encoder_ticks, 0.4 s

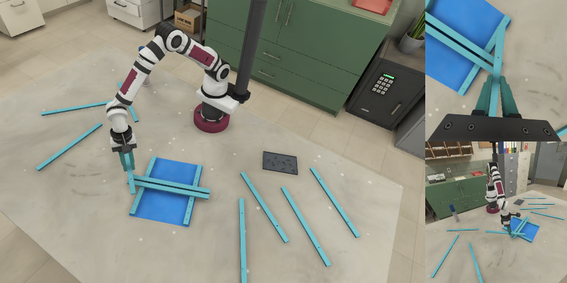R joints 15 43 95 4 45 90, 453 -77 65, 13 14 -98, 78 -62 1, 17. Camera 809 435 902, -59 -30 -75, -54 84 9
2214,2534,3126,2089,2560,3077,17

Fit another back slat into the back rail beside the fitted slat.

2104,2473,3246,2128,2552,2813,0
